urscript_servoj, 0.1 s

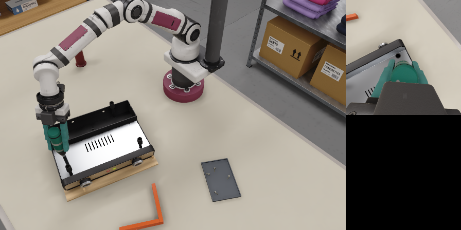R joints -2 46 63 -3 67 -66, 570 68 182, 24 22 -94, 68 -73 0, 34. Camera 692 695 970, -44 -48 -76, -75 66 1
servoj([-0.0282, 0.8061, 1.1003, -0.0605, 1.1660, -1.1507])
rq_move(146)

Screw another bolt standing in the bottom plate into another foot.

servoj([-0.0306, 0.8074, 1.1027, -0.0610, 1.1603, -1.1468])
rq_move(255)
